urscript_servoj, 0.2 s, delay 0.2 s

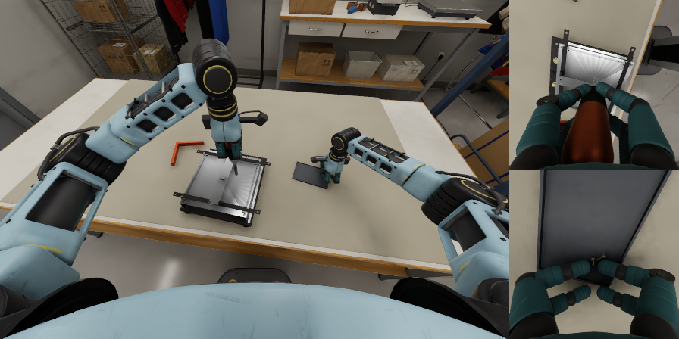R joints 56 45 -73 72 67 -76 30, 526 -312 -4, 0 -5 -100, 100 -4 0, 7, tips 19 -12 109, 19 12 109, -19 11 107, -19 -12 109. L joints 72 24 -59 106 77 -115 74, 433 61 265, 5 -2 -100, -100 0 -5, 5, tips 22 9 128, 19 -11 129, -19 -2 129, -19 8 130. Torso joints 692. Base. Head 0 55. Camera 126 0 621, 57 0 -82, 0 -100 0
servoj([0.9733, 0.7771, -1.2823, 1.2582, 1.1687, -1.3278, 0.5175]) # right
rq_move(238) # right
set_thumb([0.019, -0.012, 0.109]) # right
set_index([0.019, 0.012, 0.109]) # right
set_middle([-0.019, 0.011, 0.107]) # right
set_ring([-0.019, -0.012, 0.109]) # right
servoj([1.2624, 0.4168, -1.0300, 1.8559, 1.3427, -1.9987, 1.2983]) # left
rq_move(245) # left
set_thumb([0.022, 0.009, 0.128]) # left
set_index([0.019, -0.011, 0.129]) # left
set_middle([-0.019, -0.002, 0.129]) # left
set_ring([-0.019, 0.008, 0.130]) # left
set_torso([0.692])
set_base([0.000, 0.000, 0.0000])
set_head([-0.0007, 0.9613])

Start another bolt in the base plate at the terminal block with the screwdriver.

servoj([0.9634, 0.7614, -1.2861, 1.2309, 1.1653, -1.3122, 0.5081]) # right
rq_move(253) # right
set_thumb([0.019, -0.008, 0.109]) # right
set_index([0.019, 0.008, 0.109]) # right
set_middle([-0.019, 0.010, 0.110]) # right
set_ring([-0.019, -0.007, 0.109]) # right
servoj([1.2661, 0.4118, -1.0304, 1.8435, 1.3447, -2.0008, 1.2924]) # left
rq_move(255) # left
set_thumb([0.019, -0.005, 0.120]) # left
set_index([0.019, 0.016, 0.112]) # left
set_middle([-0.019, 0.024, 0.109]) # left
set_ring([-0.019, -0.024, 0.109]) # left
set_base([0.000, 0.000, 0.0004])
